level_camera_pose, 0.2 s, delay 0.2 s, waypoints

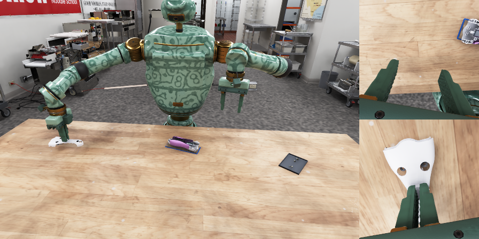R -494 511 814, 1 100 0, 10 0 99, 4. L 214 362 820, 0 100 0, -93 0 36, 57. Base. Camera 1326, 0 45 89, 100 -1 0
R376628454501600500510500599004 L553590455500600500407500536057 B500500500

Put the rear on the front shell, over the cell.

R386624453501600499484501599000 L553591455500600500407500536057
